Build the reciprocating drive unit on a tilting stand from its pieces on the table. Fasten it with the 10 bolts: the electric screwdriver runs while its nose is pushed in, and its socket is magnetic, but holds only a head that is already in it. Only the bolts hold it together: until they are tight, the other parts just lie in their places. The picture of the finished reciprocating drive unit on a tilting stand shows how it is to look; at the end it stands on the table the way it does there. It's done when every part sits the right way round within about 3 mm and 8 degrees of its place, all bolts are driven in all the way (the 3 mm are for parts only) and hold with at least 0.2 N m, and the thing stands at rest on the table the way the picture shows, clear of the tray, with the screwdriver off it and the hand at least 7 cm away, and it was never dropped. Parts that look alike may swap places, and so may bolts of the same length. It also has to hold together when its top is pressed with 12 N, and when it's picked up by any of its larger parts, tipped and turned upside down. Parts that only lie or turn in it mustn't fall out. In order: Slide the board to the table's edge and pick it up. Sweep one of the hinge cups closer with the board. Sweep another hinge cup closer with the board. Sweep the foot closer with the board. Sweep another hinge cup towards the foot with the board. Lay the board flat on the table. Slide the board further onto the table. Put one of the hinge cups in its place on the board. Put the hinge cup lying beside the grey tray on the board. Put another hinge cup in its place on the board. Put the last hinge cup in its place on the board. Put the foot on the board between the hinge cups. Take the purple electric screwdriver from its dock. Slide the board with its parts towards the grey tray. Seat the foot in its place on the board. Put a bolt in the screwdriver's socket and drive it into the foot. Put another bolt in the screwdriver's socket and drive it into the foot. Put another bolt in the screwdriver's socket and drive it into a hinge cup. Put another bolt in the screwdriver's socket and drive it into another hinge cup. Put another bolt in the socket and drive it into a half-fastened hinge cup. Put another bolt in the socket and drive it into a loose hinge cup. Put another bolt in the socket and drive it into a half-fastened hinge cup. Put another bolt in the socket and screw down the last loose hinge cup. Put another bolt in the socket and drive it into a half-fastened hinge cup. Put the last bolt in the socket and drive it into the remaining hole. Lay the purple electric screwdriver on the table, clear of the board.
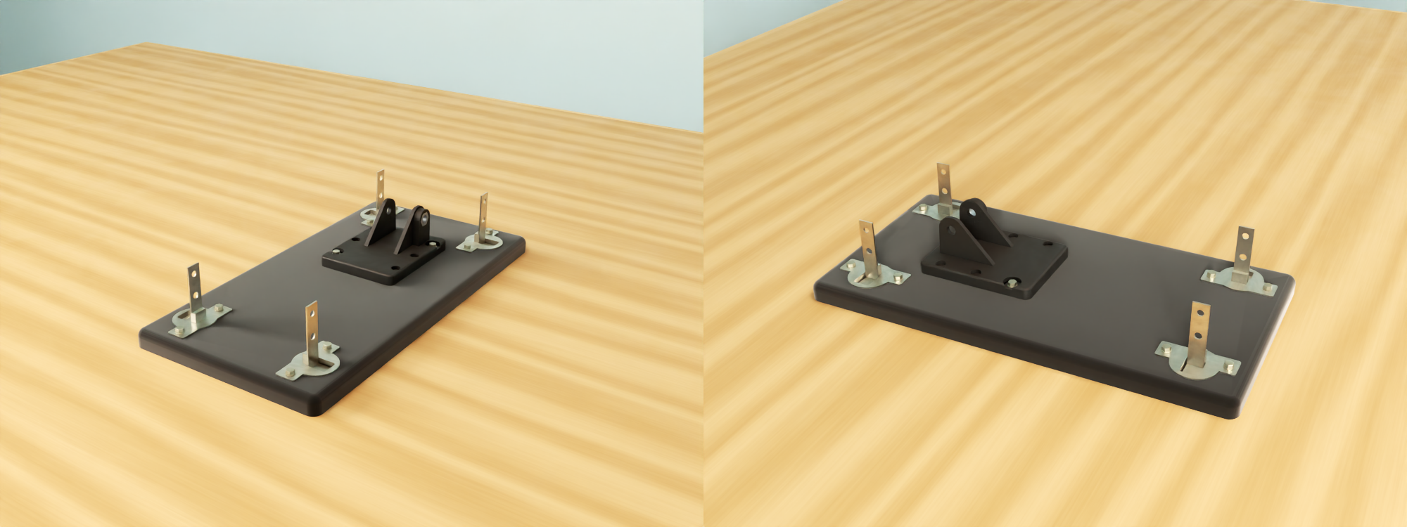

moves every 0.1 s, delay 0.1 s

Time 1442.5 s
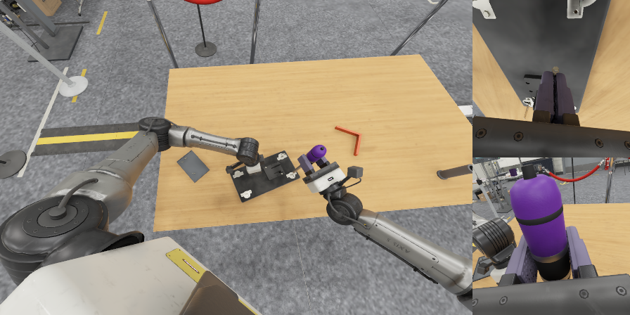C569 R556617299457497590590499543036e622579201 L522673304532594490475519595002e427625319 E534568

R497499502 L502498504482465490500
R490499506 L503498504480466491500
R482500511 L502498503477467491500
R472500517 L502498504475468491500
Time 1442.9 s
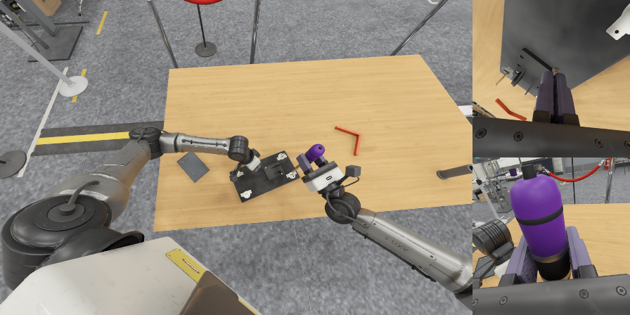C569 R553617301457497590590499543036e620580206 L524673305551585485437549561002e418630312 E534568

R464499522e485502540 L501498504474470492500
R463499522 L502497504473471493500
R467500520 L502497504472472493500
R476500515 L502497503470474493500
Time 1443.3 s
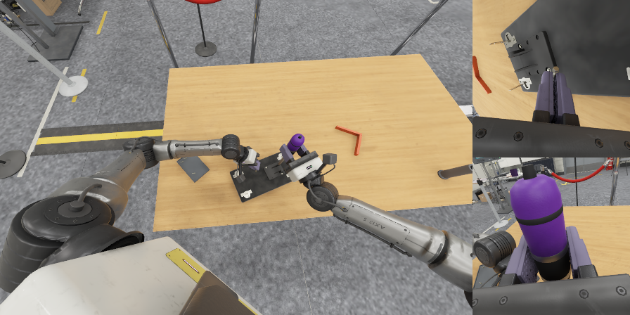C569 R540616309457497590590499543036e615581219 L524671306566573481428568512002e413635307 E534568

R485500509 L502497503468475493500e491509482
R493499504 L502497504467477494500
R498499502 L502497505466479494500
L502497504465481494500
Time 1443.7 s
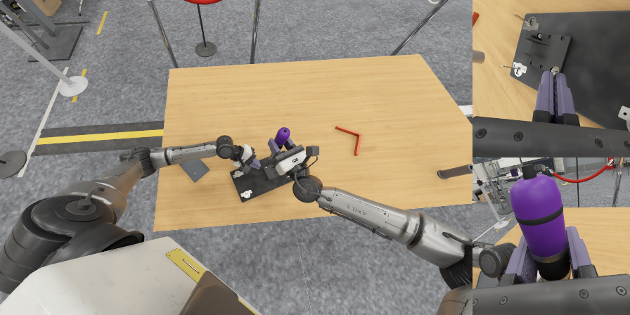C569 R533617313457497590590499543036e611582226 L525670308580556478441566453002e410640299 E534568

L502497503464482494500
L502497504464484495500
L503496504465487495500
L506495503471490496500
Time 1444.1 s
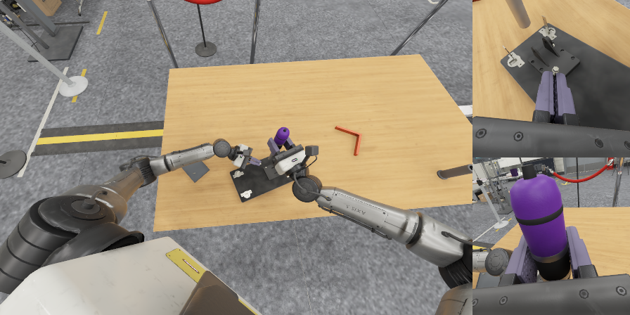C569 R532617313457497590590499543036e611582227 L526668310591534476466526409002e409646290 E534568

L510495501478493497500
L514495498487496498500
L517495496495498499500
L514496497
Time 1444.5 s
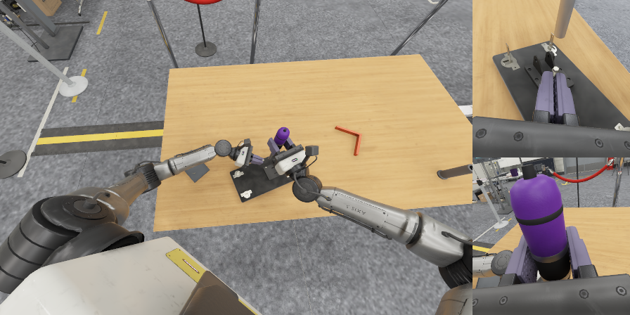C569 R533617314457497590590499543036e611582227 L531666310594523476475500403002e414648288 E534568

L510498498500500500500
L505499499
hold
hold
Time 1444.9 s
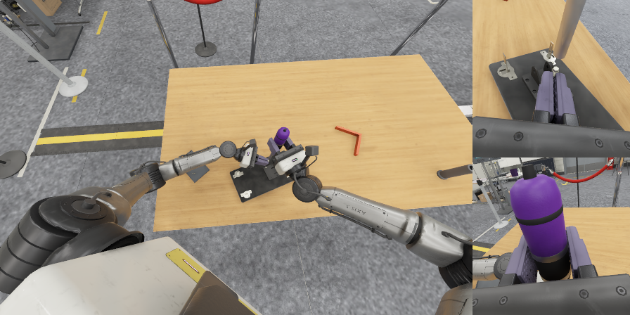C569 R532617314457497590590499543036e611582227 L535665309594523476476500403002e416649288 E534568

hold
L500500500
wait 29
R500502500
R501504499
R501505499
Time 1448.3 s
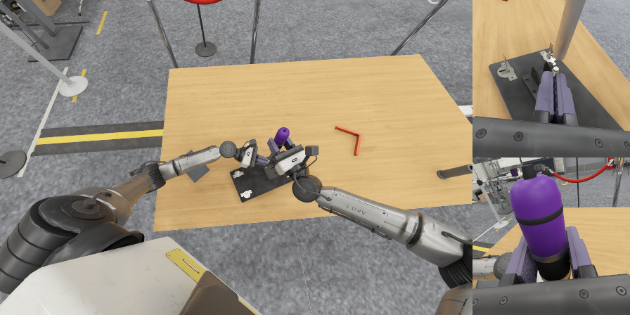C569 R533618313457497590590499543036e611583226 L534665309594523476476500403002e416649288 E534568

R501505499
R500505500e499501501
R500505500
R500504500
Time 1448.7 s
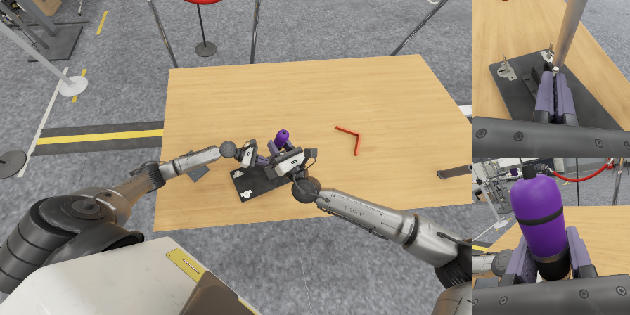C569 R533620313457497590590499543036e611584226 L534665309594523476476500403002e416649288 E534568

hold
R501501500
R501501500
R500502500
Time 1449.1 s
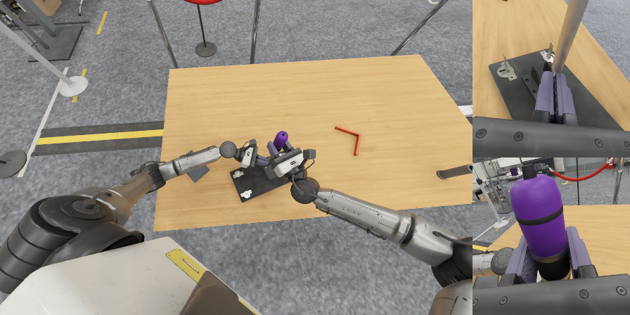C569 R531625315456497590590499544036e609589229 L532669310595523477477500403002e414652289 E534568

R500502500
R500503500
R500499500 L500499500
hold
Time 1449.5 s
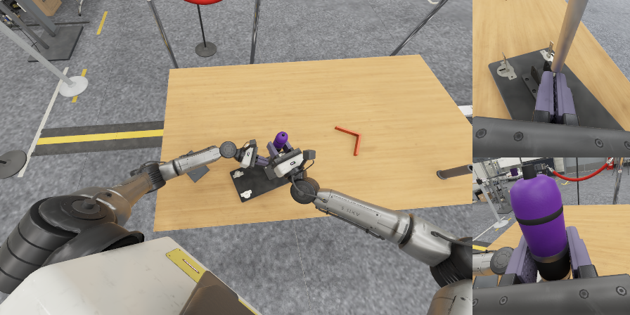C569 R531625314456497590590499544036e609589228 L532669310594524477477500403002e414652289 E534568

hold
hold
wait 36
R501500500500501500500
R502500501500508500500
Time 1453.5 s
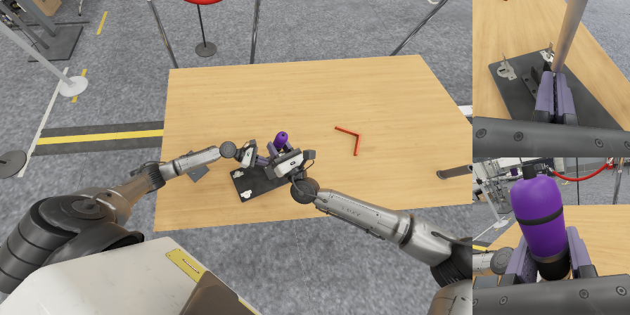C569 R531625314456497590590499544036e609589228 L532669310594524477477500403002e414652289 E534568

R503500501500515500500
R503501501500519500500
R503501501500520500500
R503500501500519499500
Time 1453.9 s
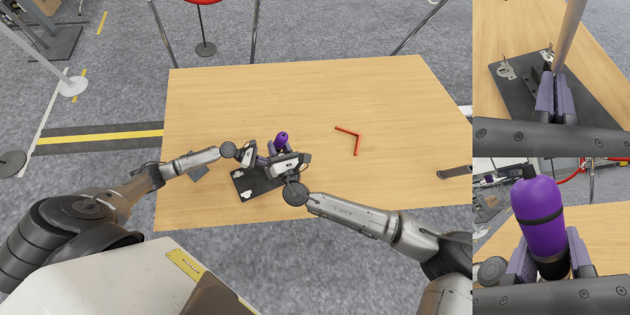C569 R532625315481497598598500519036e606593232 L532669310594524477477500403001e414652289 E534568

R504500501500519500500 L500499501
R504501501500519500500
R503501500500519499500
R503500500500519499500
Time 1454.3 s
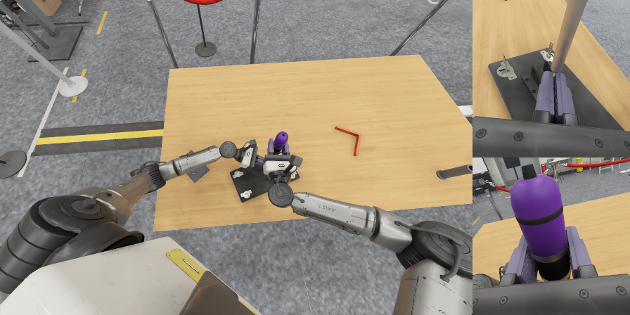C569 R533625315506497600600500494036e601598235 L532669310594524477477500403001e414652289 E534568

R504500500500519500500
R504500500500520500500
R503500499500520499500
R502500499500519499500
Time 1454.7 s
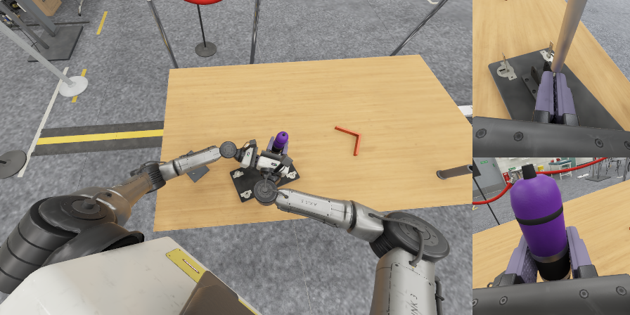C569 R535625315535498594594500465036e594605240 L532669310594524477477500403002e414652289 E534568

R502500499500519499500
R504500499500519500500
R503500499500517500500
R500500500500505499500
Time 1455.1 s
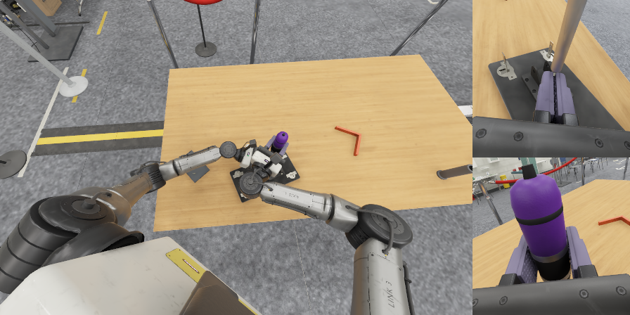C569 R536625315562498579579500438036e582613246 L532669310594524477477500403001e414652289 E534568

R499500501500493499500
R501500500500490500500
R501499500500491500500
hold
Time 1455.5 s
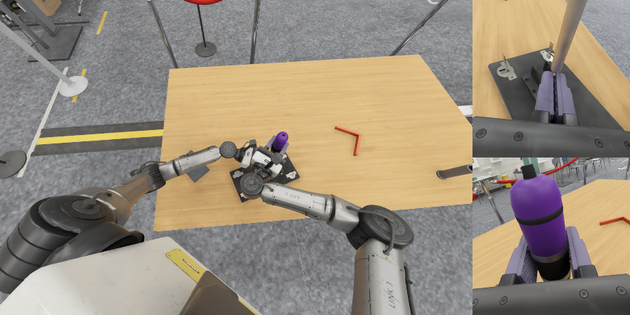C569 R536626315554497584584500446036e585612245 L532669310594524477477500403002e414652289 E534568

R498500501500498499500
hold
R500500500
hold
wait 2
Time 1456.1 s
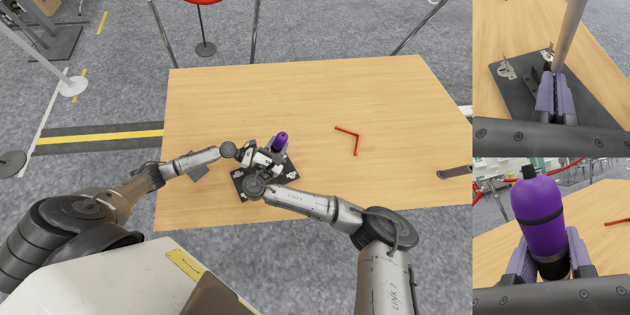C569 R536625315552497586586500448036e586611244 L532669310594524477477500403002e414652289 E534568

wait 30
R501500500500498500500
R500500501500490500500
R497500501500484499500
R498500501500481499500
R497500501500480499500
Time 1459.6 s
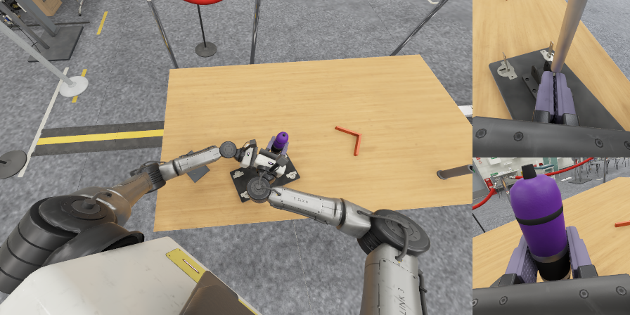C569 R535625315537497593593500463036e593607240 L532669310594524477477500403001e415652289 E534568

R496500501500481499500
R496500501500481499500
R497500502499480500500
R498500500500480500500
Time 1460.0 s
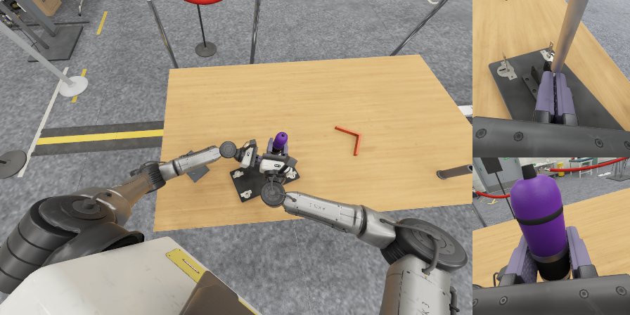C569 R533626315512497599599500488036e599603236 L532669310594524477477500403001e414652289 E534568

R498500500500481500500
R496500500500481499500
R496499501500481499500
R497500500500481500500
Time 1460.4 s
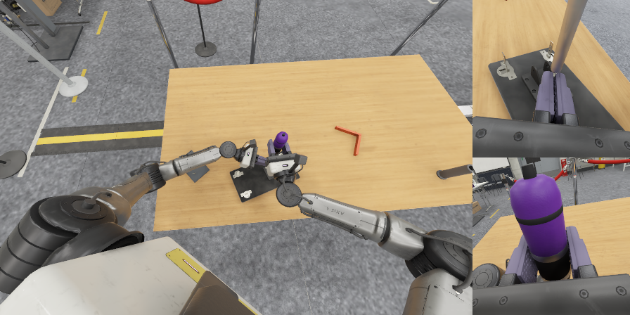C569 R532626315480497598598499520036e607595229 L532669310594524477477500403001e414652289 E534568

R497500500500481500500
R497500498501481500500
R496499498501481500500
R497500500500485500500
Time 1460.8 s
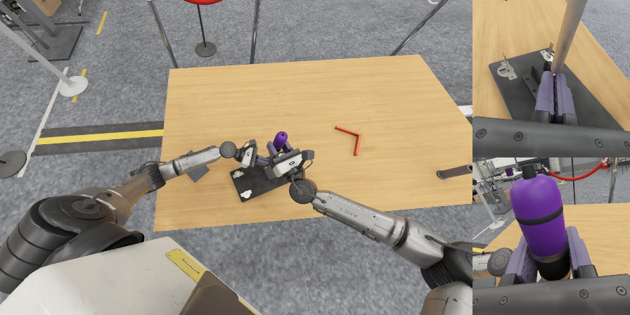C569 R530626314453497588588499547036e610595224 L532669310594524477477500403002e414652289 E534568

R500500501500497500500
R503500500501508501500
R502500500501510500500
R501500501500508500500
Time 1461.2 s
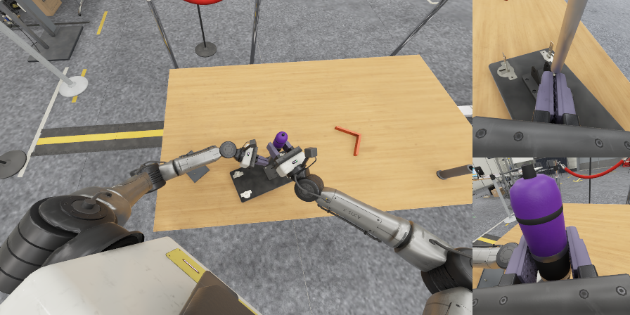C569 R530626314449497586586499551036e610596223 L532669310594524477477500403002e414652289 E534568

hold
hold
hold
hold
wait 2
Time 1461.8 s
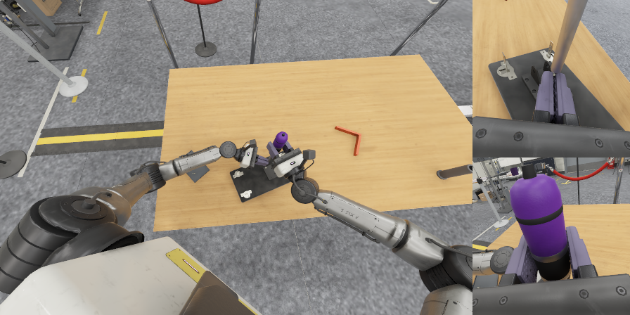C569 R531626315456497590590500544036e609596224 L532669310594524477477500403002e414652289 E534568

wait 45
R501500500
hold
hold
hold
hold
hold
hold
hold
hold
hold
hold
hold
hold
hold
hold
hold
hold
hold
hold
hold
hold
hold
hold
hold
hold
hold
hold
hold
hold
hold
hold
hold
hold
hold
hold
hold
hold
hold
hold
hold
hold
hold
R501500501500501500500
R502500501500508500500
R502500502500515499500
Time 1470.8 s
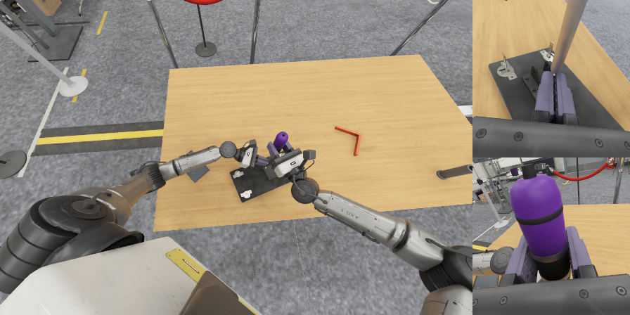C569 R531626315457497590590500543036e609596225 L532669310594524477477500403002e414652289 E534568

R502500502500518499500
R503500501501519500500
R504500500501520500500
R504500500501520500500
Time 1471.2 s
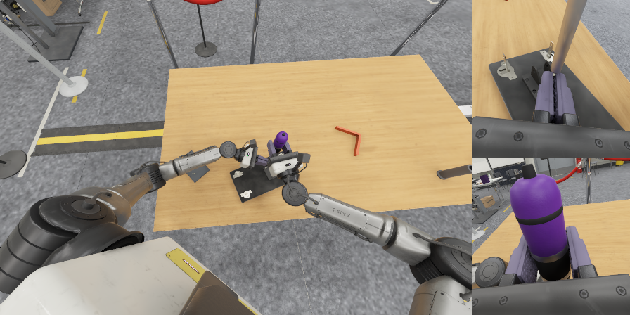C569 R532626315483497599599500517036e605600229 L532669310594524477477500403001e414652289 E534568

R503500501500519499500
R503500501500519499500
R504499501500519500500
R504500499501519500500
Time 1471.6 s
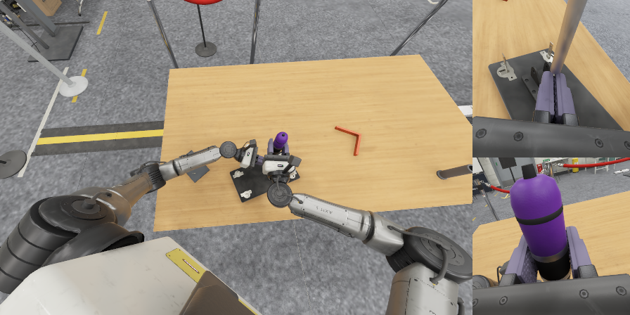C569 R534626315512498599599500488036e598607234 L532669310594523477477500403001e414652289 E534568

R503500499501519499500
R503500499500519499500
R504500499500519500500
R504500499500520500500
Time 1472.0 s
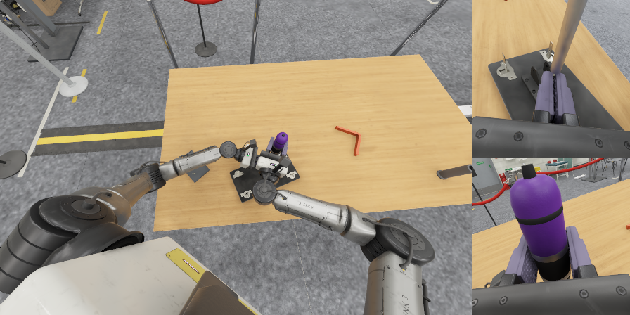C569 R535626315540497592592500460036e589615239 L532669310594524477477500403002e414652289 E534568

R502500499500520499500
R502500499500518499500
R500500500500506499500
R500500501500494500500
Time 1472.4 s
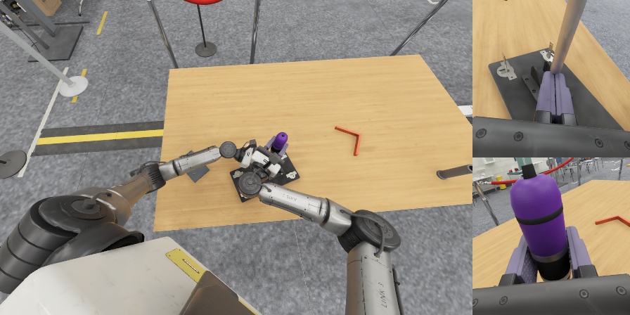C569 R536626314562497579579500438036e582619243 L532669310594524477477500403000e414652289 E534568

R501500500500490500500
R500500500500491500500
R498500501500494499500
hold
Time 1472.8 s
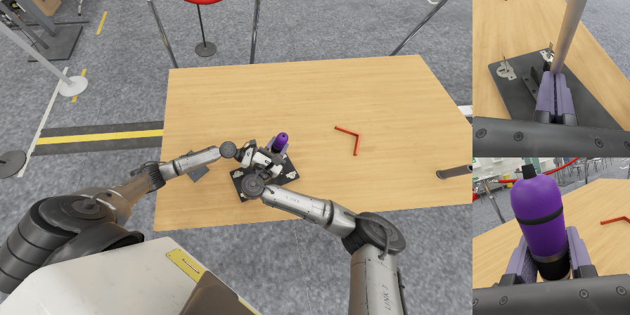C569 R536626314553497585585500447036e585617240 L532669310594524477477500403000e414652289 E534568

L500500500
hold
R500499500500500500500 L500500500
hold
hold
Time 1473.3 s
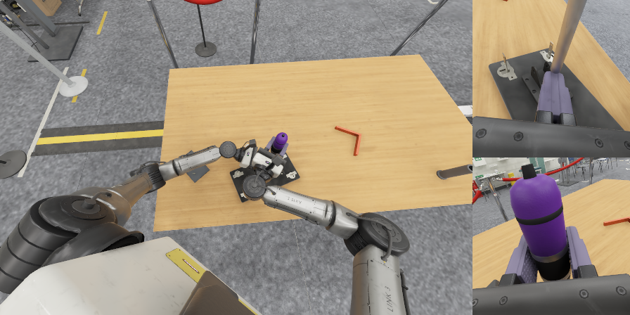C569 R536627315552497586586499448036e586617240 L532669310595523477477500403000e414652289 E534568

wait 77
L500500500500500500514
R500497500 L500500501500500500511
R500494500 L499500501
R500491500 L498501501
R500490500 L497501501
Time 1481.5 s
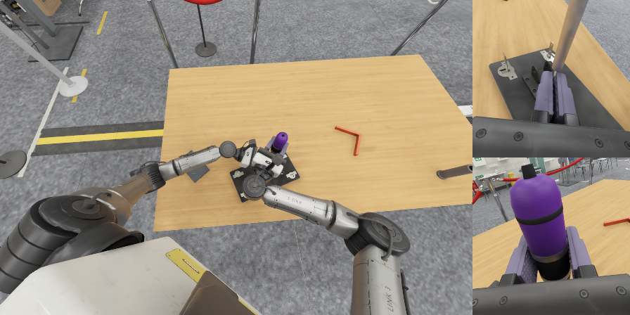C569 R536625315552497586586499448036e586617241 L532669311595523477477500403007e414652289 E534568

R500490500 L497501501
R501491500
hold
L500500500
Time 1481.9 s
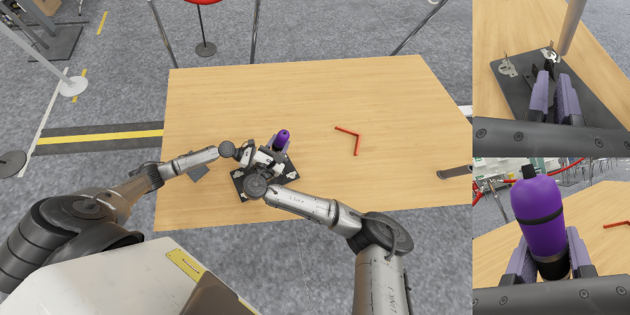C569 R536621314552497586586499448036e587615241 L531669311595523477477500403011e413652288 E534568

hold
hold
hold
hold
hold
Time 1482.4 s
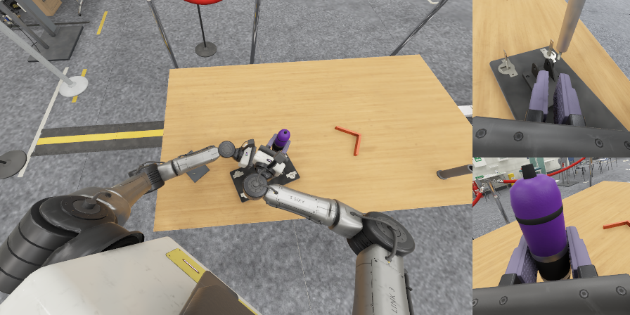C569 R536621314552497585586499448036e587615241 L531670311595523477477500403011e413652288 E534568

hold
hold
hold
hold
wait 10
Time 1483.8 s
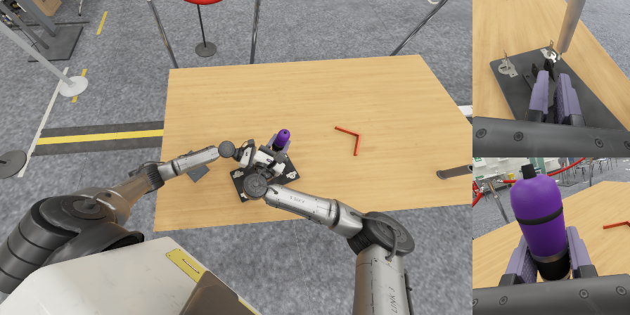C569 R536621314552497586586499448036e587615241 L531670311595523477477500403011e413652288 E534568

hold
hold
hold
hold
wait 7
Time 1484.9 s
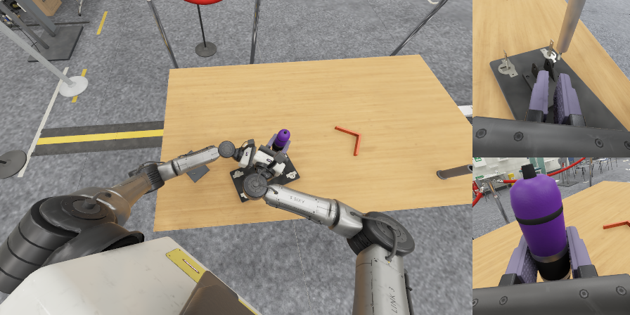C569 R536621314552497586586499448036e587615241 L531670311595523477477500403011e413652288 E534568

hold
hold
hold
hold
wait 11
